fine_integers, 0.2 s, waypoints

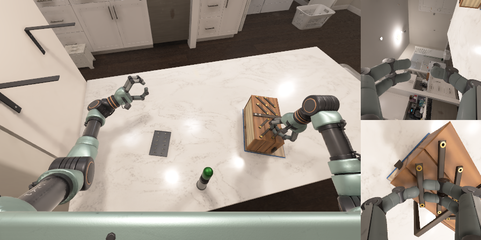R 477 -445 150, 10 6 -99, 77 62 12, 5, tips 0 -11 129, 12 10 130, -12 11 130. L 663 158 276, 49 -85 18, 2 -19 -98, 29, tips 0 24 129, 12 -23 130, -12 -23 130. Base. Head 0 56. Camera 125 -1 785, 56 0 -83, 0 -100 0
47719,-44476,14956,13292,27670,1482,469,0,-1114,12876,1151,1048,12972,-1152,1083,13003,66328,15788,27576,-5353,17392,-21261,2948,0,2367,12922,1152,-2268,13037,-1152,-2313,13046,0,0,0,9,9769

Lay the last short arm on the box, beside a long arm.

48025,-44385,14504,13293,27670,1472,133,0,-949,12762,1151,942,12937,-1152,909,12910,66329,15798,27575,-5363,17381,-21274,2965,0,2332,12927,1152,-2208,13022,-1152,-2282,13036,-5,3,-1,10,9786
